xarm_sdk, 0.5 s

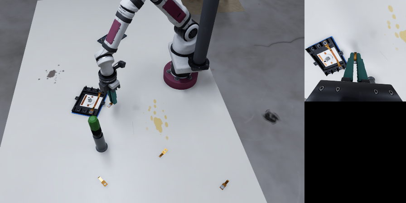R 337 155 828, -1 -2 -100, -64 77 -1, 8. Camera 275 837 1661, -10 -61 -78, -99 15 1
arm.set_servo_cartesian([337.4, 155.0, 827.9, -179.7, -1.0, -140.1])
arm.set_gripper_position(81)

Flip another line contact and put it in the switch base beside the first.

arm.set_servo_cartesian([360.4, 133.7, 834.2, -177.9, -1.0, -177.9])
arm.set_gripper_position(4)
